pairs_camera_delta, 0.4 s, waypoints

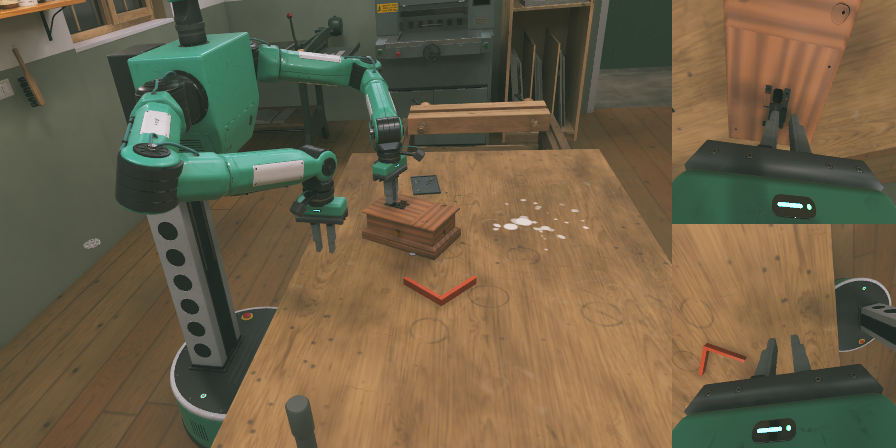R -24 52 1203, 10 87 48, -95 -6 30, 21. L 165 -77 1522, 10 88 47, -63 42 -66, 16. Base. Camera 801, -10 -87 -48

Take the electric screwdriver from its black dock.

R: position x=-6 y=+25 z=-82 rotation rx=+0.0 ry=+0.5 rz=+0.2 grip=+7 | L: position x=-7 y=-43 z=+15 rotation rx=+0.8 ry=+0.0 rz=-0.1 | base forward=+0 left=+1 turn_left=+0.0
